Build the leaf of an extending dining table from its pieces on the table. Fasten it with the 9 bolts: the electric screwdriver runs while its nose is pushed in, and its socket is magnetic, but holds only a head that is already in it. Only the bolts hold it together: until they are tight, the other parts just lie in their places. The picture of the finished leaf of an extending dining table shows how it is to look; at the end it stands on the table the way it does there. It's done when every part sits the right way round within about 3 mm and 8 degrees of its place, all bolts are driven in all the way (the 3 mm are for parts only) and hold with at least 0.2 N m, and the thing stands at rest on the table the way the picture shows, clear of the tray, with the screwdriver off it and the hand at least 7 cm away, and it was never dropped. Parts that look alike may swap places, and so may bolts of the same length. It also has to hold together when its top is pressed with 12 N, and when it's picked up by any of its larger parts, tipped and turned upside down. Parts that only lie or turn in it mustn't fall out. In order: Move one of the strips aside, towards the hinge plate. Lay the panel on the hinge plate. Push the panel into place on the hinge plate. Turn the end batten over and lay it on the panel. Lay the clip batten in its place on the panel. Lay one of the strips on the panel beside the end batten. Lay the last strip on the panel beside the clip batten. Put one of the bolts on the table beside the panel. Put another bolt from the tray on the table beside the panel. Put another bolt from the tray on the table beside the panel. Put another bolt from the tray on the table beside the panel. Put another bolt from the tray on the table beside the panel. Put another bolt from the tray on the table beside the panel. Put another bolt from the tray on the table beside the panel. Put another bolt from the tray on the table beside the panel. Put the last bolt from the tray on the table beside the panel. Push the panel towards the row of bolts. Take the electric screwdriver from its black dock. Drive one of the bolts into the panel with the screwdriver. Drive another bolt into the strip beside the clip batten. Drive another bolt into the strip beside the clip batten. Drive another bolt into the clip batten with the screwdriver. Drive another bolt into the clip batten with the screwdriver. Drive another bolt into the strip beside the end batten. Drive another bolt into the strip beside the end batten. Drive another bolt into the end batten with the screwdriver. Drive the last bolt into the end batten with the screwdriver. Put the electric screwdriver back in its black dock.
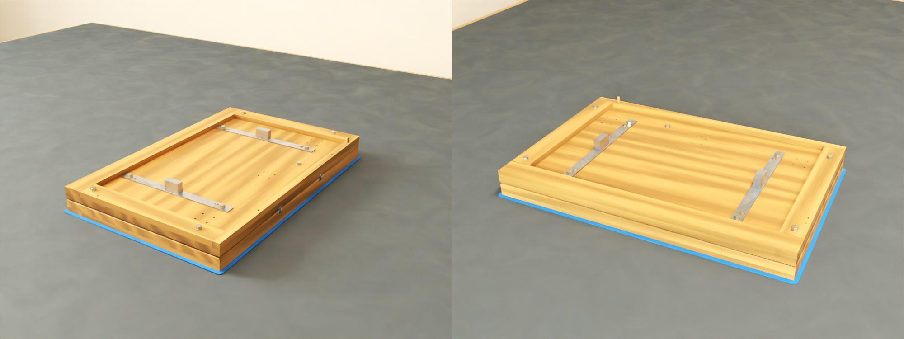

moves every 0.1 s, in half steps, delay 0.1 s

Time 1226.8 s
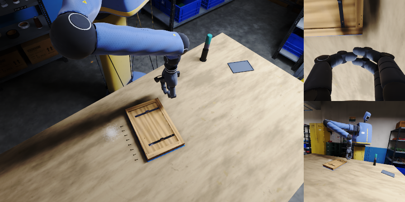C554 R524722422500600501464499593000t500494657i515505659m485504658e448586364

R409498452498460499500e360508514
R407498452500458500500
R410500450499458502500
R412504451499460502500
R410506450499460502500
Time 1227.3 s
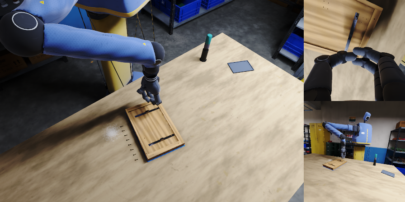C554 R498723407500600500429500571000t500494657i515505659m485504658e407587370

R408504450500458500500e371508547
R407502452498458499500
R406502451498458499500e379510559
R412502451500460500500
R417508453499462502500
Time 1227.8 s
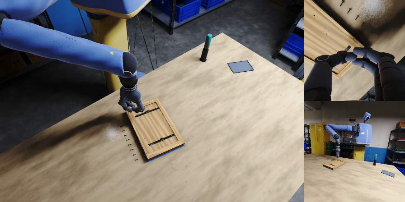C554 R476724395500600500410500543000t500494657i515505659m485504658e382588380

R435524463497468501500e442502537
R451544472497476501500
R474558483
R488560497500496500500
R499542502
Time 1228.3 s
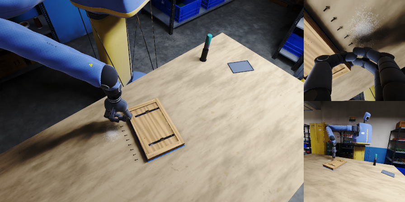C554 R460735385499600500402499520000t500494657i515505659m485504658e372588386

R498524504
R498508504
hold
hold
hold
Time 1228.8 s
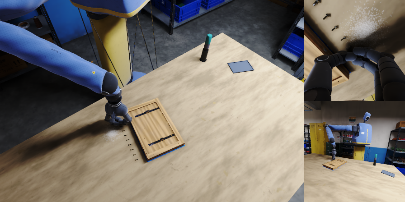C554 R460740385500600500402500520000t500494657i515505659m485504658e374588385

hold
hold
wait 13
R499498502
R501502503
R502504505e512494492
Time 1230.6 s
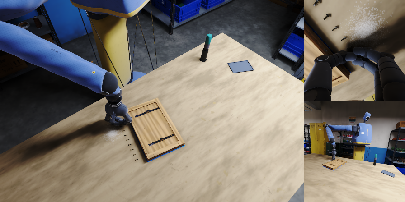C554 R460740385500600500402500520000t500494657i515505659m485504658e374588385

R501506503
R499506502
R501504503
R498504504
R499496502t500504498i500496498m500497499
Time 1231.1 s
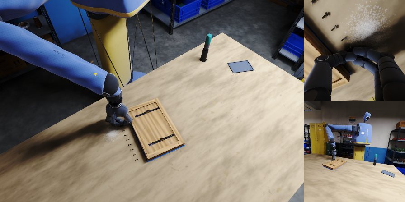C554 R461742385500600500402500520000t500494656i515505658m485504658e377587383

Rt500505497i500495498m500496498
Rt500504498i500496498m500497499
R498498504t500502499i500497499m500499499
Ri500498499
hold
